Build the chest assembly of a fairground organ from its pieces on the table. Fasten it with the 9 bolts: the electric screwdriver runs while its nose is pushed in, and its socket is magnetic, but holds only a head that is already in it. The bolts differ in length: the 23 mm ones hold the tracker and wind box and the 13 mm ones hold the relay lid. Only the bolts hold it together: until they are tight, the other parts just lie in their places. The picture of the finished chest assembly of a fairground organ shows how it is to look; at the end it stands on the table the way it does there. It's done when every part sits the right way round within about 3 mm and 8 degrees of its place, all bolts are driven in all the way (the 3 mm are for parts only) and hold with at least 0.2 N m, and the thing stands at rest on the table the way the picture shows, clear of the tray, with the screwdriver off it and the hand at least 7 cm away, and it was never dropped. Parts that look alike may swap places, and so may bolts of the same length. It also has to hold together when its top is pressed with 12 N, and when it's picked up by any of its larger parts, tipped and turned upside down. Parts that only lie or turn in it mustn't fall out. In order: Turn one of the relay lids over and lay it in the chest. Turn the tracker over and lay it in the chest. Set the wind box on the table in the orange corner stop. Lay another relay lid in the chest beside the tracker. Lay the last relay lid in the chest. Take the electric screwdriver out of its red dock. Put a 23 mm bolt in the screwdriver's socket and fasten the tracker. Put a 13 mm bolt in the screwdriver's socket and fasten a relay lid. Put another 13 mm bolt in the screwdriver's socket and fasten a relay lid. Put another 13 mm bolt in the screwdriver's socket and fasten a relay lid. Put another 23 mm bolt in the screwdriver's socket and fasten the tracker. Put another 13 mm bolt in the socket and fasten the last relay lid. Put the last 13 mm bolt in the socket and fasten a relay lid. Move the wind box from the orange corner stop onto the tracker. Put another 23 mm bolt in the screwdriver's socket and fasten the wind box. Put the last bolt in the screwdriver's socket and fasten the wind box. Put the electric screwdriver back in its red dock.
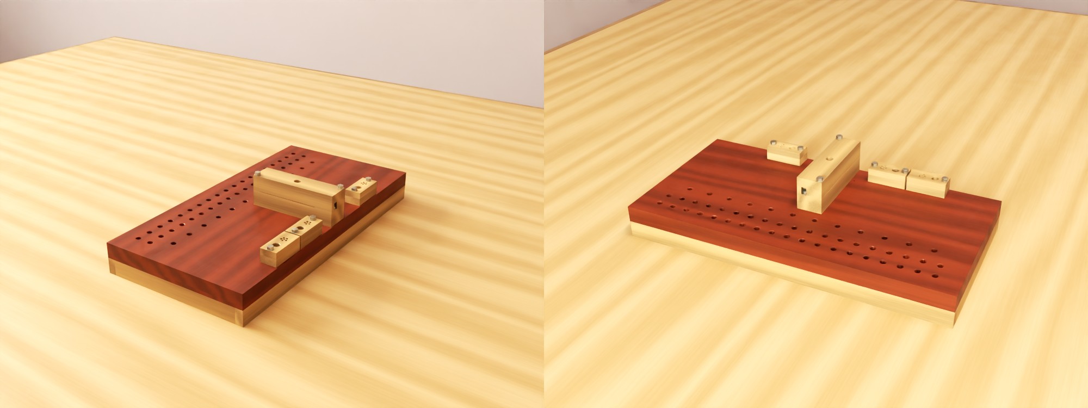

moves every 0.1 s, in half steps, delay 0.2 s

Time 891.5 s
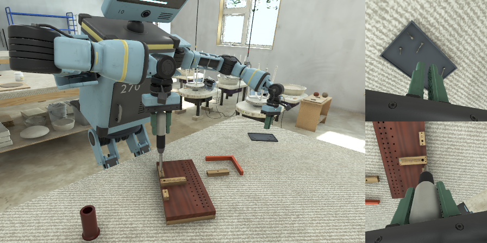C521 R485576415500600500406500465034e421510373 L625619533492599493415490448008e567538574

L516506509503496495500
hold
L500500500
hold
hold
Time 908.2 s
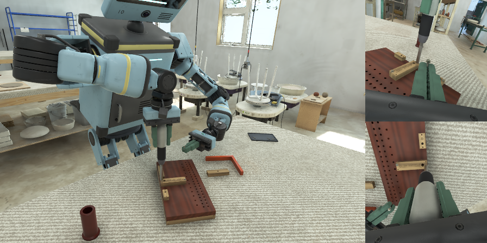C521 R486586413500600500406500465034e423514373 L506604438429508430429499571002e555579550

hold
hold
hold
hold
hold
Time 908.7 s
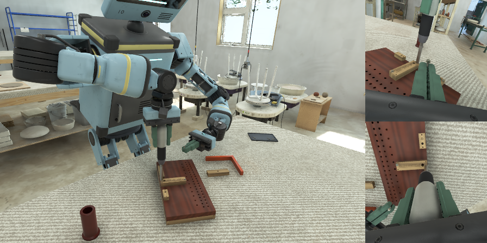C521 R486586413500600500406500465034e423514373 L506604438429508430429499571002e555579550

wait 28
R498504498
R493504497503500493500
R484502493506500487500
R473502489508500478500
R467504486511500473500
R465506487511500471500
R465508488510500469500
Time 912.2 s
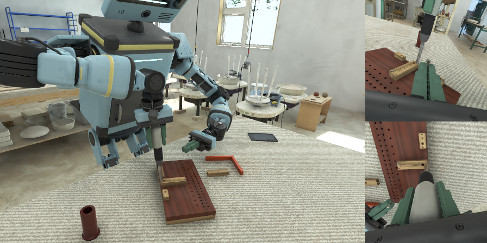C521 R482586412512599504407513465034e413516371 L506604438429508430429499571002e555579550

R467508488511500471500
R471508489510500476500
R480504494507500482500
R489496498504500489500
R496486499
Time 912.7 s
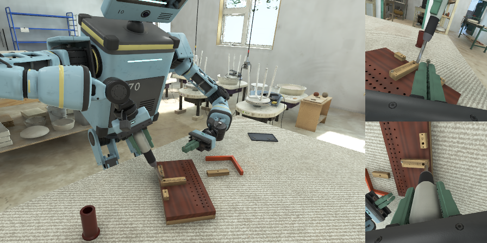C521 R473588408536592514414539467034e385524371 L506604438429508430429499571002e555579550

R500484500
R500490500
hold
hold
hold
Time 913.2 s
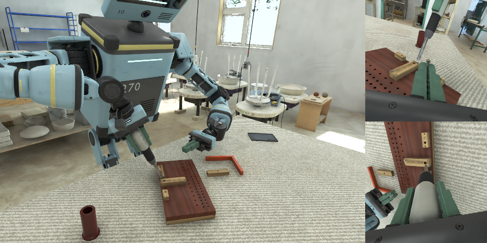C521 R472586408539591515415542468034e380524373 L506604438429508430429499571002e555579550

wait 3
R502496502
R507490507
R517480515499500504500e535480491
R527468525496500509500
R536456536494500513500
R545444542495500515500
R550440545495500517500
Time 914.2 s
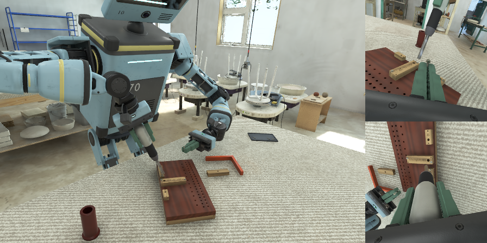C521 R476582411536592514414538467034e387521371 L506604438429508430429499571002e555580550

R552440547493500518500
R552442547493500516500e611440523
R552442547493500516500 Le498498500
R550450547493500518500e597452538
R552456547493500516500 L502494498498500498500
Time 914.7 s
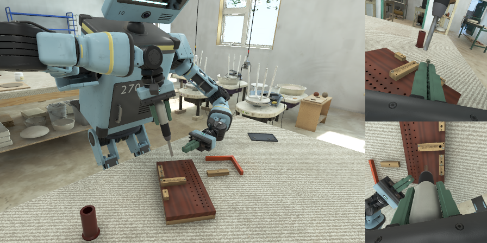C521 R489567423521598508409522466034e416507373 L506604438429508430429499571002e556580550

R547486544496500519500
R547488540495500515500 L500502500
R538492535496500511500
R525498524497500507500
R513500512
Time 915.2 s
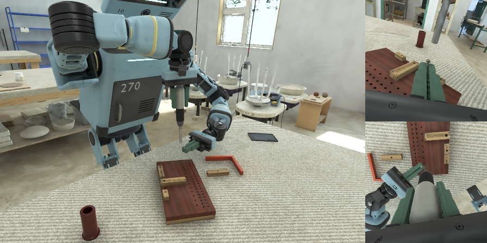C521 R503558437503600501406503465034e444497387 L506604438429508430430500571002e555579550

R505500503498500500500
hold
R500498500500500500500
hold
L500500500500500500509
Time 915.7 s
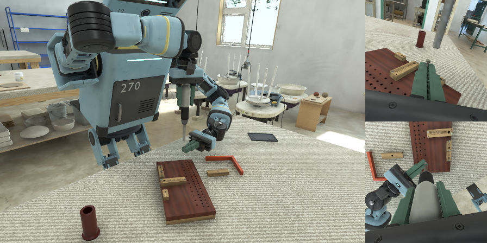C521 R505559439501600500406500465034e447497389 L506604438429508430430500571002e555579550

hold
hold
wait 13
R500500500
R502506500
R504512497
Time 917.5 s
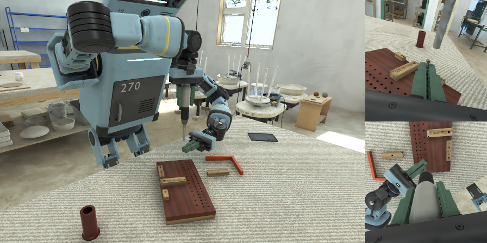C521 R505559439501600500406501465034e447497388 L506604438429508430430500571003e555579550

R503518495
R501516496
R501514496
R502510498
R500508500
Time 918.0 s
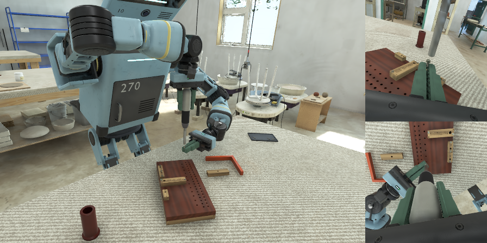C521 R506562438501600500406501465034e448499388 L506604438429508430430500571003e555579550

R500506502
R500504502 L500498500500500500509
R498504502
R494502501
R496500499
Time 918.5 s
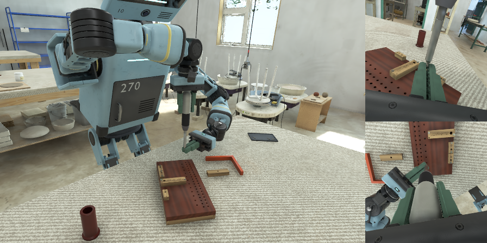C521 R506565438501600500406501465034e448500388 L506604438429509430430500571003e555579550

R501500494500500502500 L500498500
R504500497
R507500503
R501500506
R497498507
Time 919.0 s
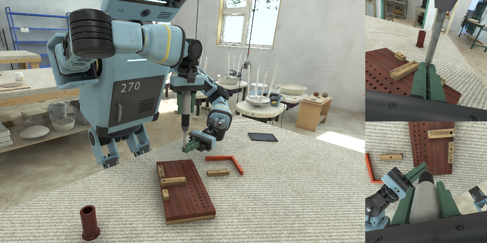C521 R506565438500600501406501465034e448501387 L506604438429509430429500571003e555579550

R494498501
R497500496
R499504496
R502510500
R500512500
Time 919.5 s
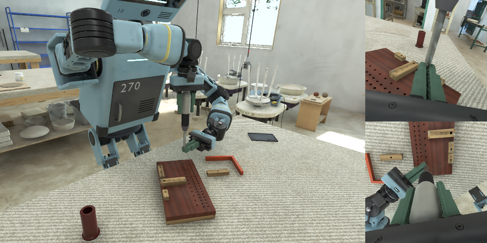C521 R506565438501600500406501465034e448500388 L506604438429508430430500571003e555579550

R500512500
hold
R500508500 L498494500498500502500
hold
hold
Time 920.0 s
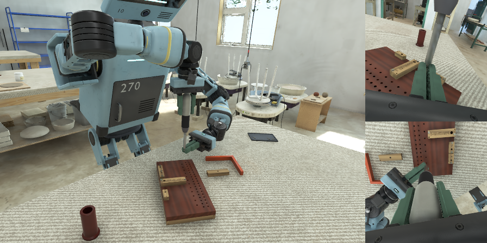C521 R506566438500600500406500465034e448502388 L506605438429509430430500571003e555579550

R500500500 L500498498
R500494500 L500496498
R500494502
hold
R500498502
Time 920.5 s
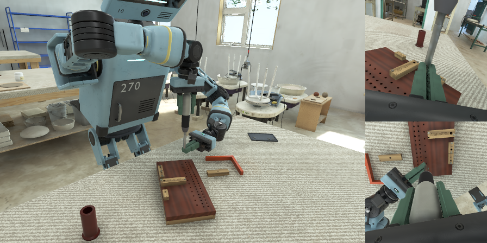C521 R506566438500600500406500465034e449501388 L506604438429508430430500571003e555579550

hold
hold
hold
hold
hold
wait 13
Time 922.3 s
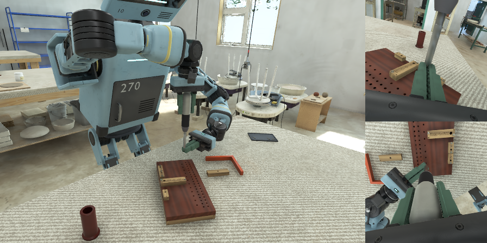C521 R506566438500600500406500465034e449501388 L506604438429508430430500571002e554579550

hold
R500498502502500500500
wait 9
L500500500500500500515
L500500500500500500512
hold
hold
hold
L503500504
L508500509
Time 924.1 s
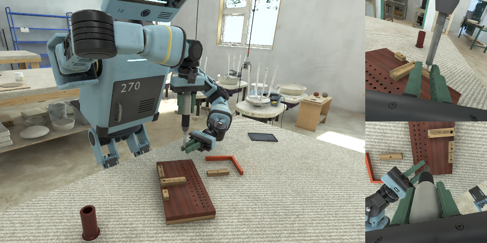C521 R506565438500600501406500465034e448501388 L506604438429508430430500571014e555579550

L520500520501500496500
R500498498 L534502530502500491496
R496498493 L553504541503500485500
R490500482 L567510550504502479500
R483502465 L578510554505504473500
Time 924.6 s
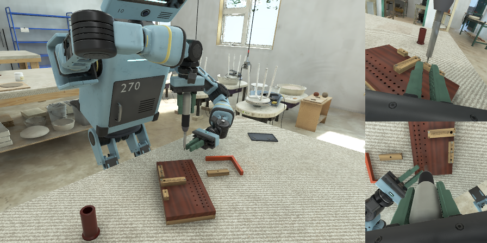C521 R506565438500600500406500465034e448501388 L511604443430512430430502571010e556577554

R475504448e459500476 L586508554508506466500
R469510435 L593506557507506464500
R464514430 L593504557507506464500
R463520428 L591506558510508466500e520446531
R465520427498500500500e442516473 L588504556510510466500
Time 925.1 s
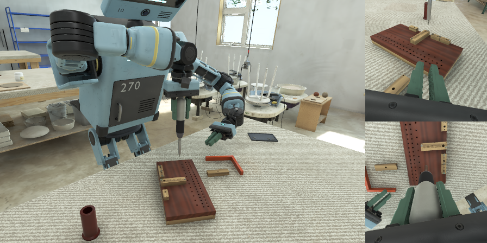C521 R500568425500600501406501465034e439502382 L534607458434536434435517574010e562562566

R468526431 L587506558510510466500
R474522438 L591502560510512466500
R474532450 L588510564512514467500
R482528459 L588504562510514467500
R487520474 L590508562510514467500
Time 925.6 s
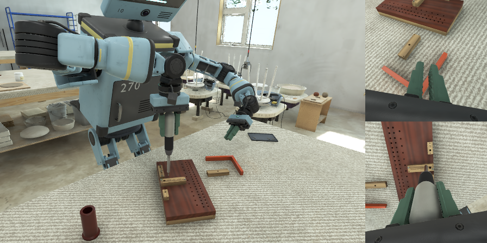C521 R492575407500600500406500465034e424508374 L558608475444561444451529582010e565549573

R493512485 L591510560512514467500
L591508560514514469500
R500500498 L589506560515516471500
L587504560515518471500
L590504562515518471500
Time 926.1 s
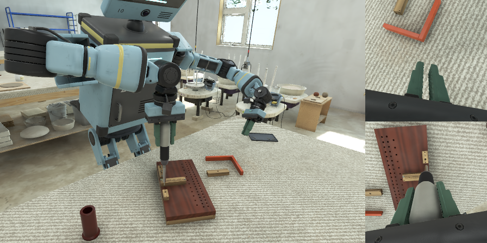C521 R489579402500600500406500465034e419511373 L585610493460583461474531591010e565543576

L590504562515518471500
L590506562515518471500
L589514560517518472500
L589522558519518474500e512498477
Re500496500 L586530556518520476500
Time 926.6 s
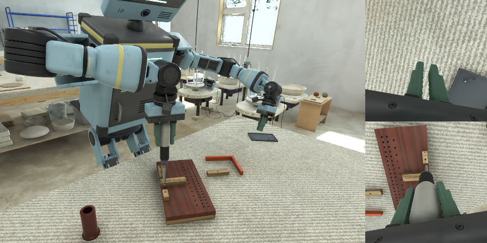C521 R489579402500600500406500465034e419511372 L606611509477594476495523597010e566542575

L587534558518520476500
L580534554516516478500
L566534546515514481500
L547526532511512486500
R500498500 L530518517508508490500
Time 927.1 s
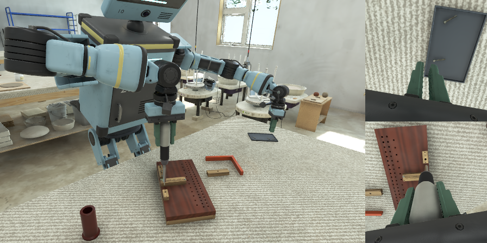C521 R489579402500600500406500465034e419511373 L629619524494600495514506599010e569543568

L514510508
hold
L500500500
hold
hold
hold
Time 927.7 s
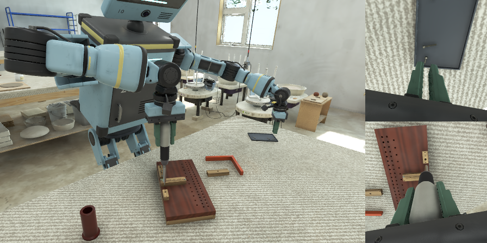C521 R489579402500600500406500465034e419511373 L634622528500600500519500598010e570545564

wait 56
R501502496
R503506493
R503508493
R503508495
R502508498
R500506498
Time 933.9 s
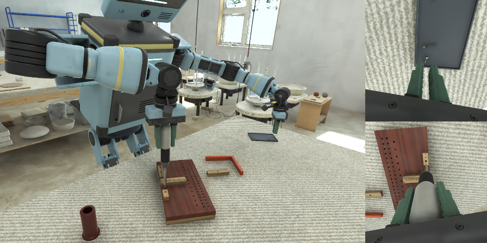C521 R490581400500600500406500465034e419511372 L634622528500600500519500598010e570545564

R498504500
R498504500
R500504500
R500502500 L500502500
R500502502 L498512500
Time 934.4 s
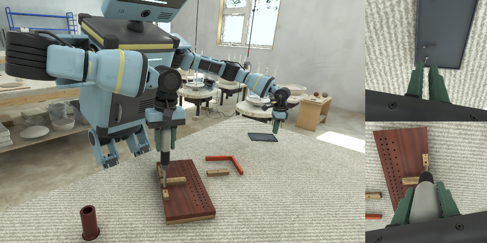C521 R490583400500600500406500465034e420513372 L634622528500600500519500598010e570545564

R500502502 L498524500500498500500
L498534500
L498538498500498500500
L498536500
L498526500
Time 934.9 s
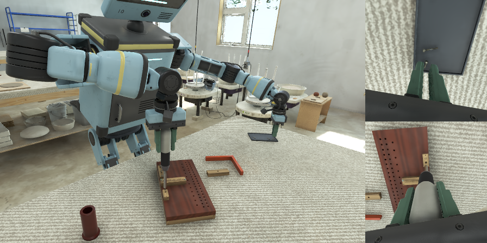C521 R490584400500600500406500465034e420513372 L634628528500600500518500598010e570547562

L498514500
L500508500
hold
hold
L500502502500500500490
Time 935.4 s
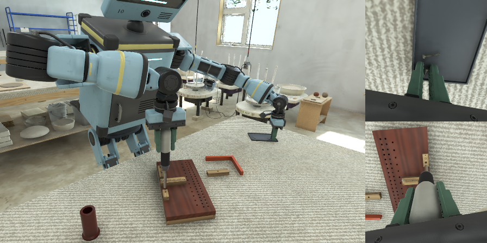C521 R490584400500600500406500465034e420513372 L634633528500600500518500598010e569550560

R500498500
hold
hold
hold
hold
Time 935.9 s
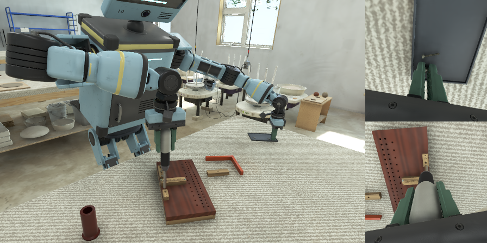C521 R490584400500600500406500465034e420513372 L634633528500600500518500598006e569550560

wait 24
R500502500 L500496500
R500504500 L500492500
R500504500 L497486507
R500504500 L493486518
R500504500 L490492531
R500502502 L487498537
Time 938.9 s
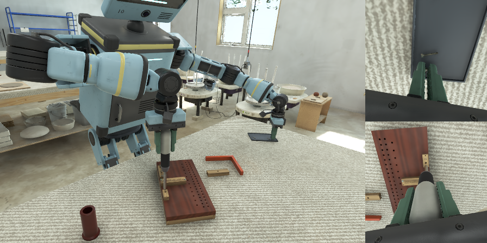C521 R490585400500600500406500465034e420514372 L633631529500600500518500598006e569549561

R500504502 L487500537
R500504500 L488504535
L492508522
L498512511
R500504500 L500512502
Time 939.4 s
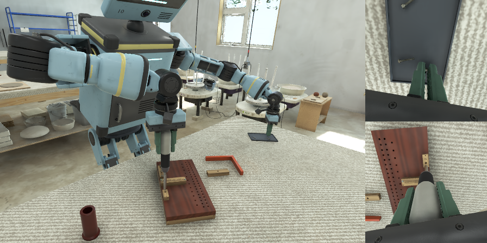C521 R490585400500600499406500465034e420514372 L630631538500600499518500598006e567546571

R500504502 L500508500
R498504502
R496506501 L500502500500500500514
R498506498 L500500500500500500506
R500506498
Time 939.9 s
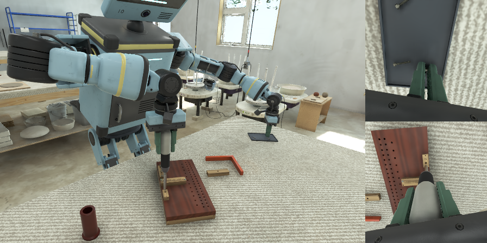C521 R490585400500600499406500465034e420514372 L630633539500600499518501598013e567547571

R502504500
R502504502
L502494498
R498506500 L504488497
L506476499
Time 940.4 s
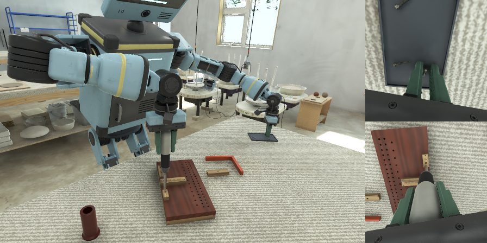C521 R490585400500600499406499465034e420514372 L630632539500600500518500598012e567547571

R500506500 L508466498
L512462498
L514466497
L512474498
L508484498
